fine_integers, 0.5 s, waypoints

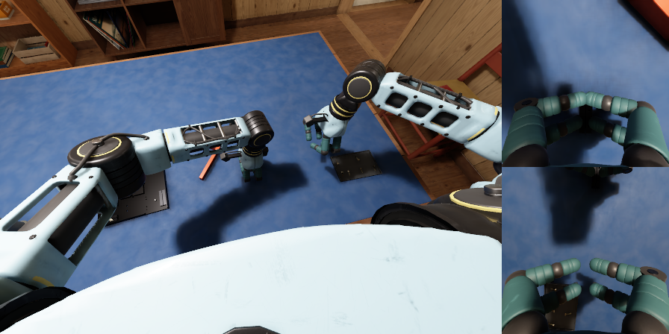R 384 -272 865, -2 21 -98, 100 9 0, 10, tips 19 -13 109, 19 13 109, -19 13 109, -19 -13 109. L 392 -68 761, 0 12 -99, 100 2 0, 0, tips 19 6 108, 19 -5 108, -19 -11 109, -19 12 109. Base. Camera 114 -16 1361, 43 -10 -90, -22 -97 0
38406,-27220,86477,-20048,-22003,-2108,952,1859,-1304,10918,1857,1268,10917,-1857,1286,10902,-1857,-1322,10915,39191,-6810,76115,-21407,-21813,-1264,0,1856,554,10785,1857,-503,10761,-1857,-1119,10932,-1857,1217,10870,0,0,0

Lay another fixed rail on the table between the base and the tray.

38136,-31333,84899,-14812,-25508,-1565,519,1859,-1125,10851,1857,1153,10894,-1857,1146,10879,-1857,-1081,10892,39188,-6824,76083,-21397,-21802,-1287,2574,1855,2065,10875,1857,-2062,10933,-1857,-2078,10905,-1857,2176,10878,-8,-10,0
